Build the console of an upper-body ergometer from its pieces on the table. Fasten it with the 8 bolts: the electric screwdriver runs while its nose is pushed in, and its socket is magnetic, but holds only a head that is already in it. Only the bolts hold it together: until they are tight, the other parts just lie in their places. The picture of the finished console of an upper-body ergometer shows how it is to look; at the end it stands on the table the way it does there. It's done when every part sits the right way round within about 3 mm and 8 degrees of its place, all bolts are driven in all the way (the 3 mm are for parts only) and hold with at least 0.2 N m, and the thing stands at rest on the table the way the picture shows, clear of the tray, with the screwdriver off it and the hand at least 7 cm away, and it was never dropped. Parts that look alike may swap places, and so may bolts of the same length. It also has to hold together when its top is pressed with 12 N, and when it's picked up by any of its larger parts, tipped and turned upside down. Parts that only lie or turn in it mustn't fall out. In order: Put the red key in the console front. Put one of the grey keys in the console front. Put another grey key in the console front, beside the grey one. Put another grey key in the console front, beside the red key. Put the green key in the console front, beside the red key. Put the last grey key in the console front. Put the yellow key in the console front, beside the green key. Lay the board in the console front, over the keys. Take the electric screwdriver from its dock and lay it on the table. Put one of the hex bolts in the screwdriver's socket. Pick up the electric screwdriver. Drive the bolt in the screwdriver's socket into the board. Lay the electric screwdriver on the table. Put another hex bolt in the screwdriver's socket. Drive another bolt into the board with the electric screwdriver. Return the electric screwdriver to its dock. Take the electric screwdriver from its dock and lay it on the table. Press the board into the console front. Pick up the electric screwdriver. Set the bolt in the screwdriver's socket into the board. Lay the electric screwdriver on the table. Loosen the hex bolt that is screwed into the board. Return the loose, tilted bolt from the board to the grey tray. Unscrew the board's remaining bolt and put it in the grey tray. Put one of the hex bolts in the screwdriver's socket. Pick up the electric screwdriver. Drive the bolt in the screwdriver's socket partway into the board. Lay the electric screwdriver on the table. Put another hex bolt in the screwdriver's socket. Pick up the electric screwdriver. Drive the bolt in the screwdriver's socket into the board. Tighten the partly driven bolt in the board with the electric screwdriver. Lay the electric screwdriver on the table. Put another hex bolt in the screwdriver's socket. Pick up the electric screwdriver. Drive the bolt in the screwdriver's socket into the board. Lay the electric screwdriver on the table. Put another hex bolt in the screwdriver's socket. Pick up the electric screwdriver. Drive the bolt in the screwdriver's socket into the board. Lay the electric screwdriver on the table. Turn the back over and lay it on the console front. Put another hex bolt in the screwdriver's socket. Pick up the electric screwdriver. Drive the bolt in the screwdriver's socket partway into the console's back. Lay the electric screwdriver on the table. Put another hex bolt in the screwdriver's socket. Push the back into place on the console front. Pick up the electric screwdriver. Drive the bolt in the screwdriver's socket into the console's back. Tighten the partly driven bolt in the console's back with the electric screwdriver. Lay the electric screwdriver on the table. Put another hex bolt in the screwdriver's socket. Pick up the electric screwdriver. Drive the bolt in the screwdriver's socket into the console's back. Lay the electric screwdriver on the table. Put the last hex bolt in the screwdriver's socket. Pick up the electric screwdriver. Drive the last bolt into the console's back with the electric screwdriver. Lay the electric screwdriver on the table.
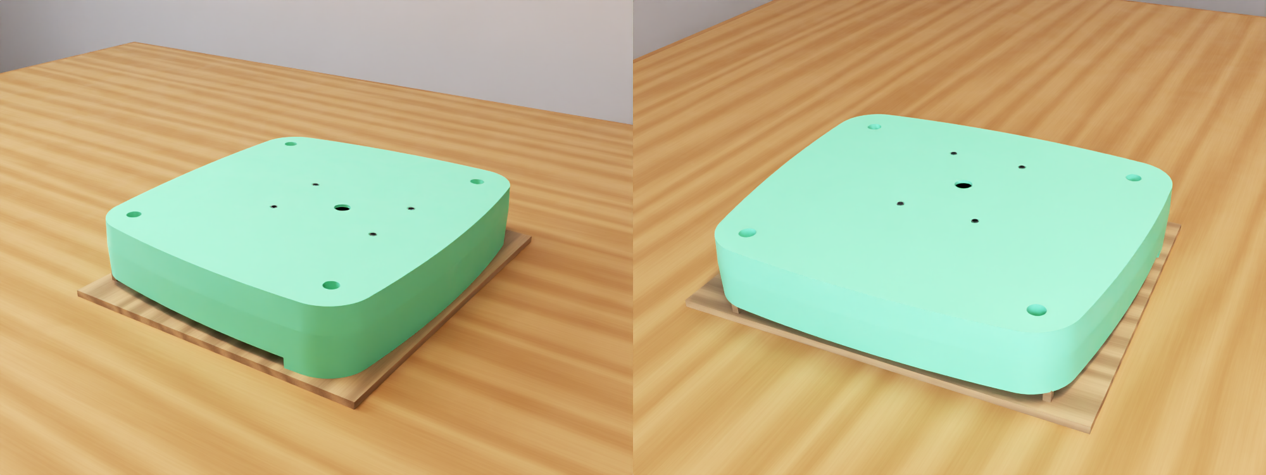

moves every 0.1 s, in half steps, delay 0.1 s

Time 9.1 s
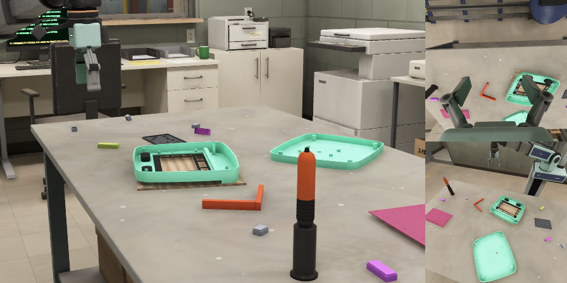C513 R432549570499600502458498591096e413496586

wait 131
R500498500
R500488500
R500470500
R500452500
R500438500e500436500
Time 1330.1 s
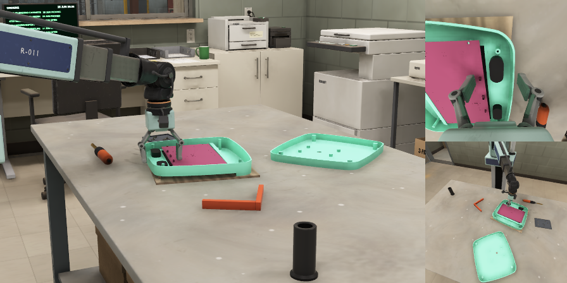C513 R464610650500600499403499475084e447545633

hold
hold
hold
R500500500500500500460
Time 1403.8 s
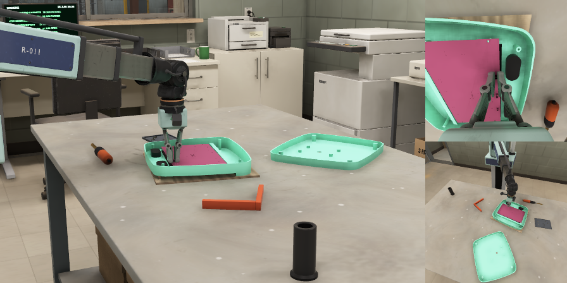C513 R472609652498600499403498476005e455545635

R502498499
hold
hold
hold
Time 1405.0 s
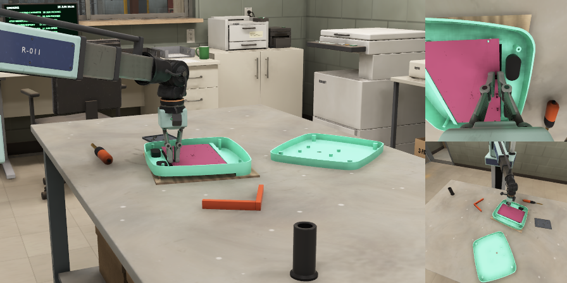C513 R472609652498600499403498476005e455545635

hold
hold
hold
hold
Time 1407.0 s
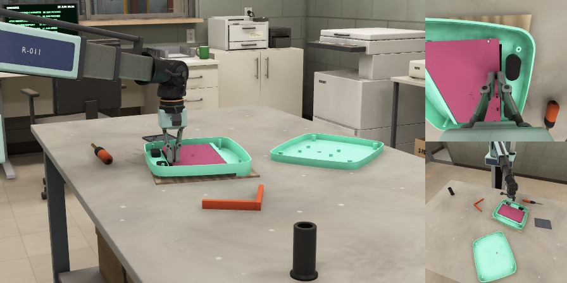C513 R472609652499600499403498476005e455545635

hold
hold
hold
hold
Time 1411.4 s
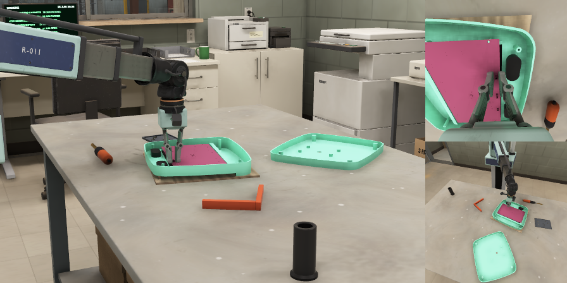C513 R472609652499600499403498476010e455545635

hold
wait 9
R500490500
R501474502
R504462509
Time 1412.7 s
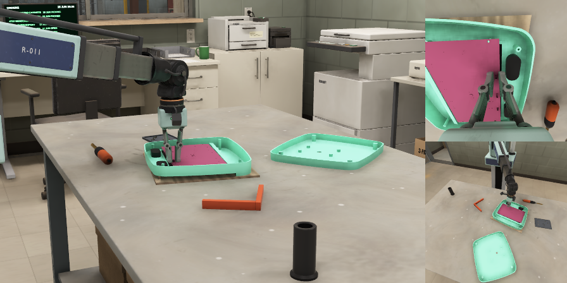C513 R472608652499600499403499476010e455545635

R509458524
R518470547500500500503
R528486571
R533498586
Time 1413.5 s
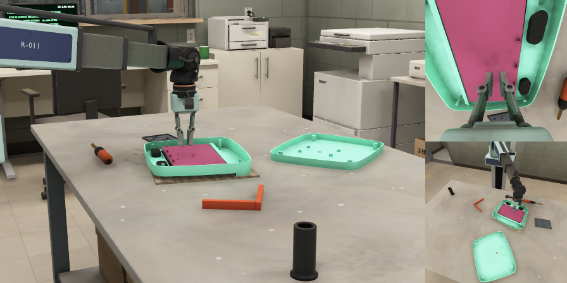C513 R480602673499600498403498476011e463539654

R536498598
R536498598500500500495
R536500598
R535502594
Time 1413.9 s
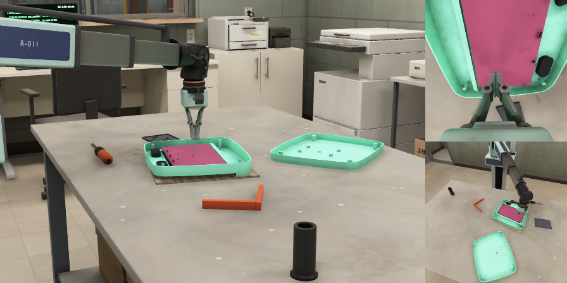C513 R486602688499600498403498476000e470540670

R534504588502502499500
R528508571
R518514547
R509516522
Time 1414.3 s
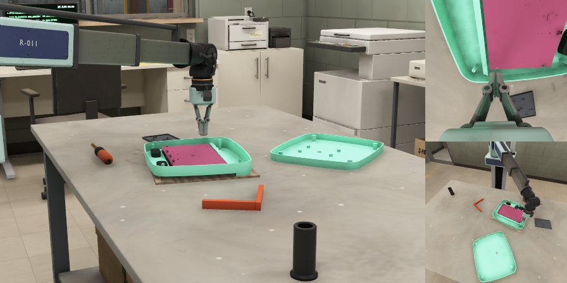C513 R492603705499600498403498477000e476540685

R503510507500500500500
hold
hold
hold
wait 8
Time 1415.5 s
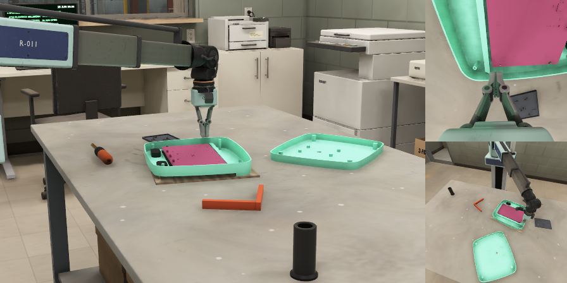C513 R492605706499600498403498477000e477542688

hold
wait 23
R500504500
R500508500
R498510501
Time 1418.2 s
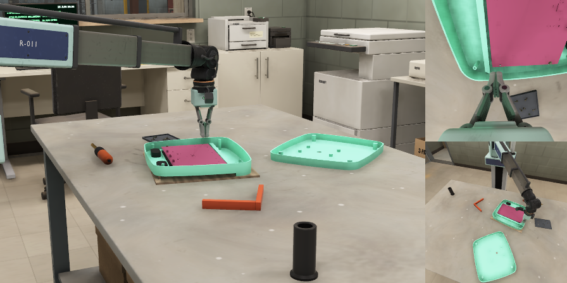C513 R492605706499600498403498477000e477542688

R498510501
R500508500
R501508497
R501508497
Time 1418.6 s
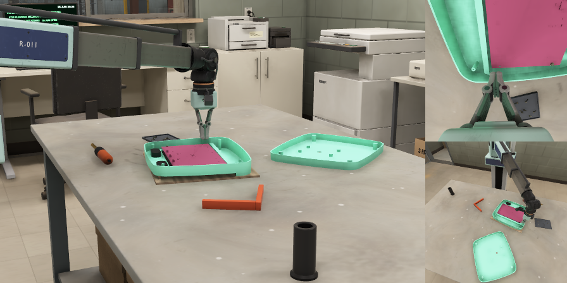C513 R492606707499600498403498477000e477544688

hold
R500506500
R500508500
R500508500
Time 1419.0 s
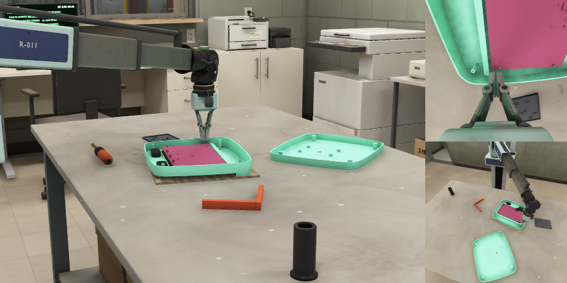C513 R492608706499600498403498477000e477545688

R500508500
R500508500
R500508500
R500508500
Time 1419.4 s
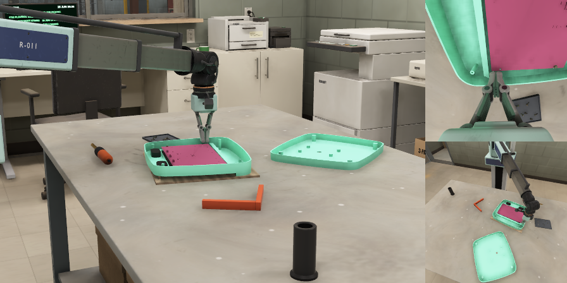C513 R492609706499600498403498477000e477546688

R500508500
R500508500
R500500500
hold
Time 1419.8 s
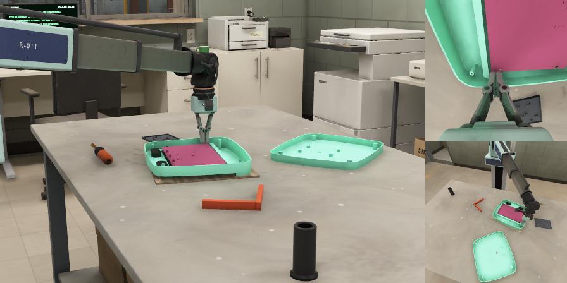C513 R492610706499600498403499477000e477547688

hold
hold
hold
hold
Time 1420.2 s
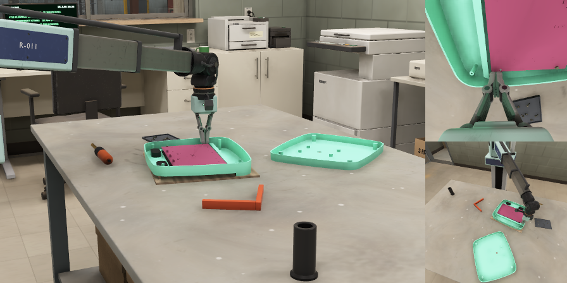C513 R492610706499600498403498477000e477547688

hold
hold
hold
hold
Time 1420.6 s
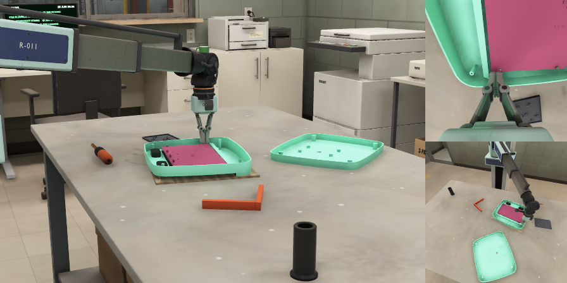C513 R492610706499600498403498477000e477547688

hold
hold
hold
hold
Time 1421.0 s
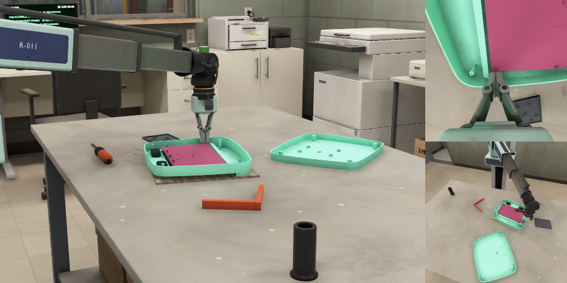C513 R492610706499600498403498477000e477547688

hold
hold
hold
hold
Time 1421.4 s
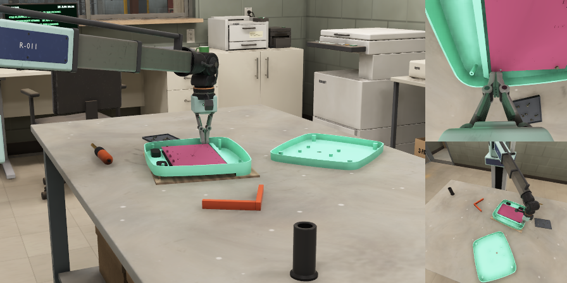C513 R492610706499600498403498477000e477547688

hold
hold
hold
hold
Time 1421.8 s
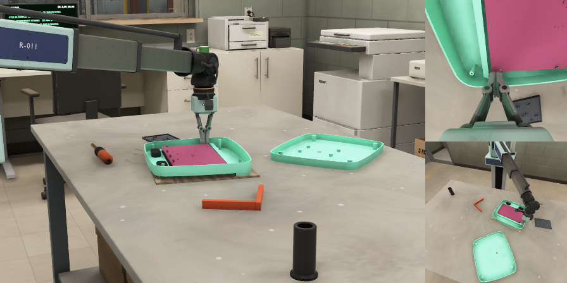C513 R492610706499600498403498477000e477547688

hold
hold
hold
hold
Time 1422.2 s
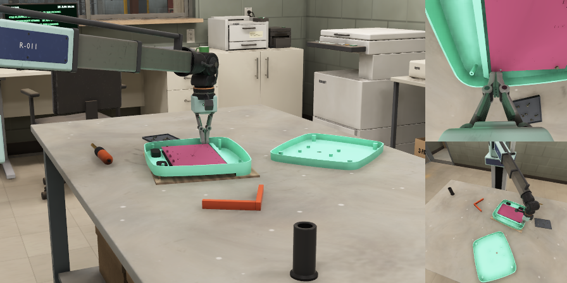C513 R492610706499600498403498477000e477547688

hold
hold
hold
hold
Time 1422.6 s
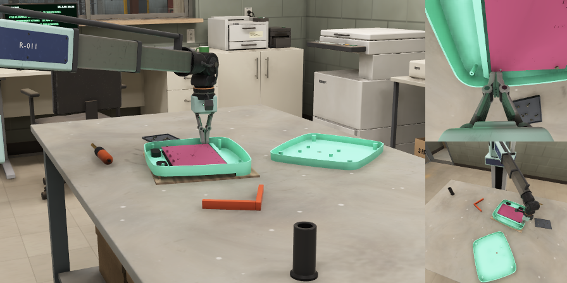C513 R492610706499600498403498477000e477547688

hold
hold
hold
hold
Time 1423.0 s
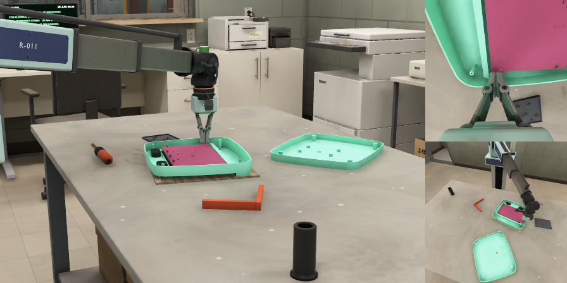C513 R492610706499600498403498477000e477547688

hold
hold
hold
hold
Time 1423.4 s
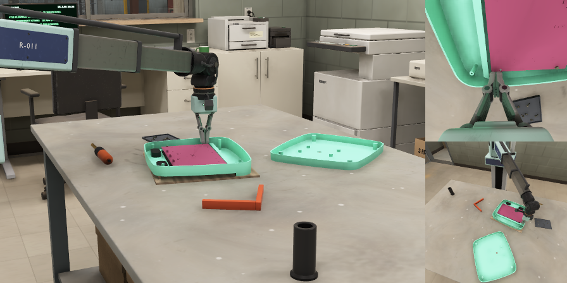C513 R492610706499600498403498477000e477547688

hold
hold
hold
hold
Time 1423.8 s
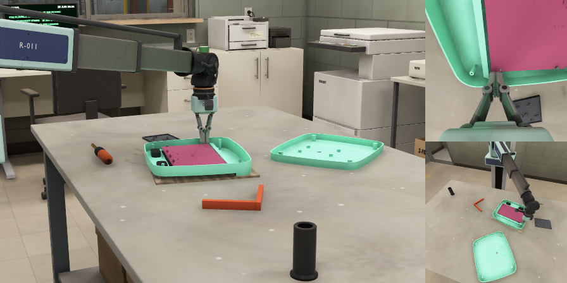C513 R492610706499600498403498477000e477547688

hold
hold
hold
hold
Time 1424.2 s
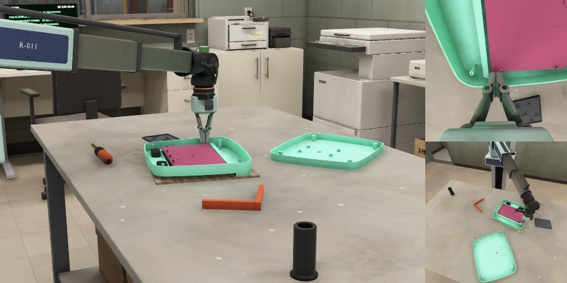C513 R492610706499600498403498477000e477547688

R501500502
R499500503
hold
R499502503
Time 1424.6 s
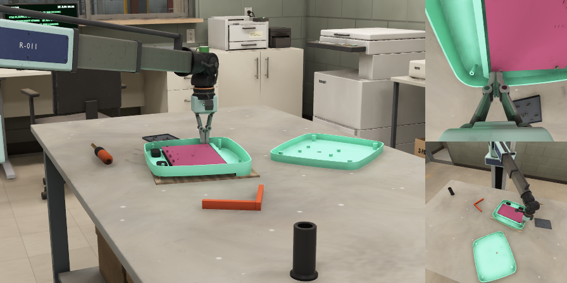C513 R492610706499600498403498477000e477547688

R500500500
hold
hold
hold
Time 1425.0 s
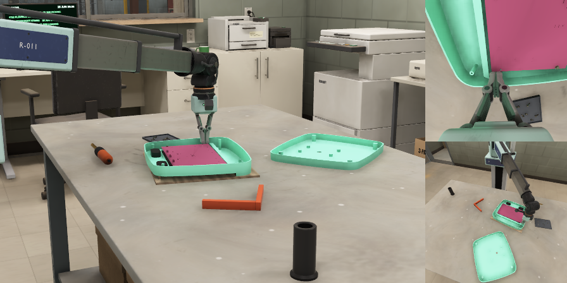C513 R492610706499600498403498477000e477547688

hold
hold
hold
hold
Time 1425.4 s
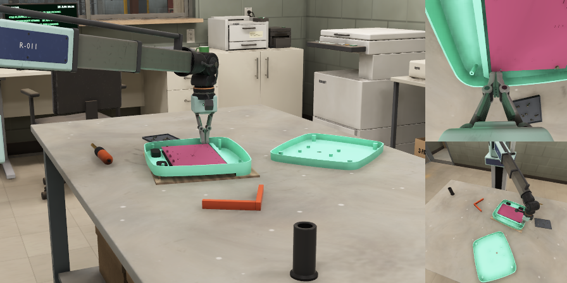C513 R492610706499600498403498477000e477547688

hold
hold
hold
hold
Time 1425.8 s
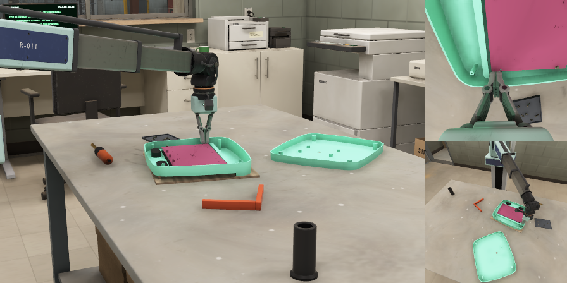C513 R492610706499600498403498477000e477547688

hold
hold
hold
hold
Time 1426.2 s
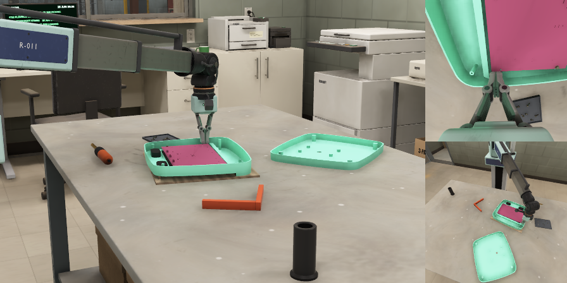C513 R492610706499600498403498477000e477547688

hold
hold
hold
hold
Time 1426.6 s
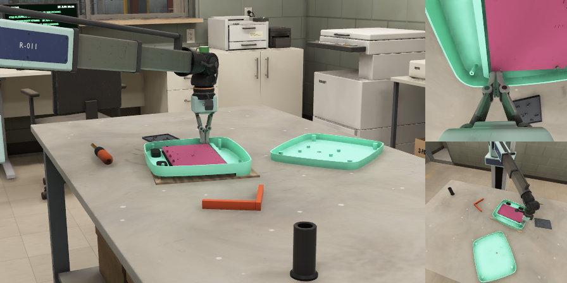C513 R492610706499600498403498477000e477547688

hold
hold
hold
hold
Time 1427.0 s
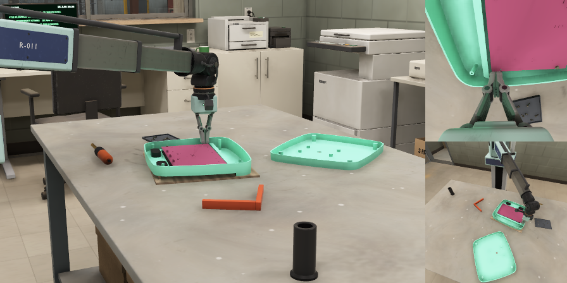C513 R492610706499600498403498477000e477547688

hold
hold
hold
hold
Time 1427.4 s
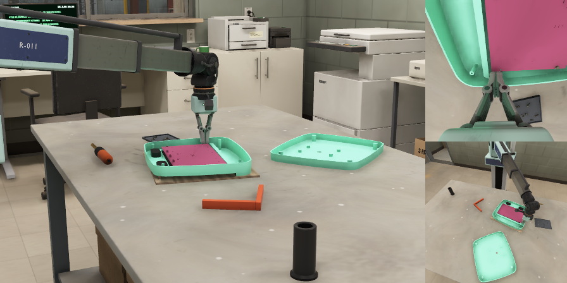C513 R492610706499600498403498477000e477547688

hold
hold
hold
hold
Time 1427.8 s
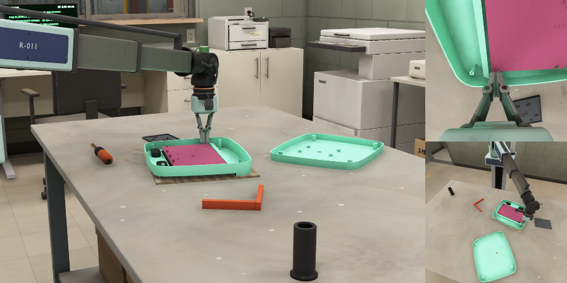C513 R492610706499600498403498477000e477547688

hold
hold
hold
hold
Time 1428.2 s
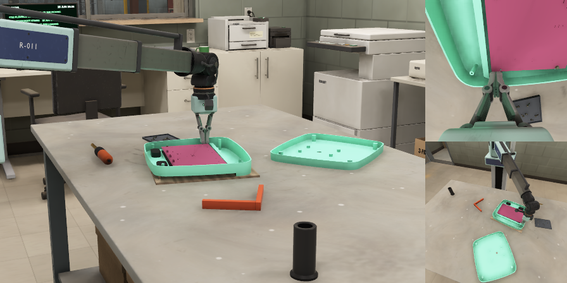C513 R492610706499600498403498477000e477547688

hold
hold
hold
hold
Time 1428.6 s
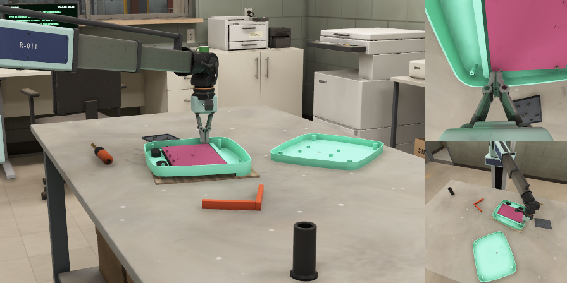C513 R492610706499600498403498477000e477547688

hold
hold
hold
hold
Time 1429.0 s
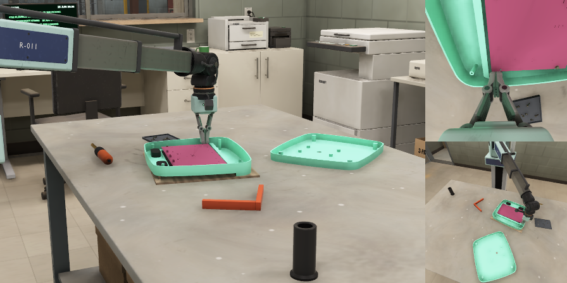C513 R492610706499600498403498477000e477547688

hold
hold
hold
hold
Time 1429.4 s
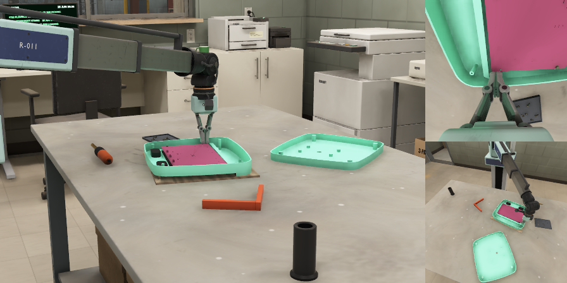C513 R492610706499600498403498477000e477547688

R499502503
R499504503
R499506503
R499508503
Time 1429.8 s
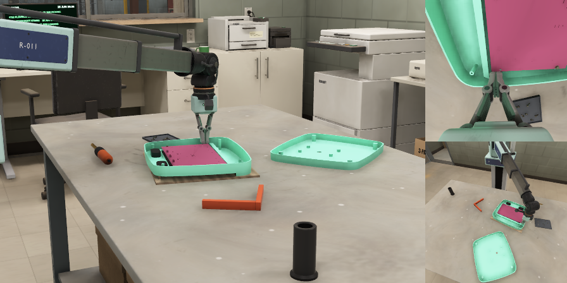C513 R492610706499600498403498477000e477547688

R499510503
R500500500
R501500502
hold
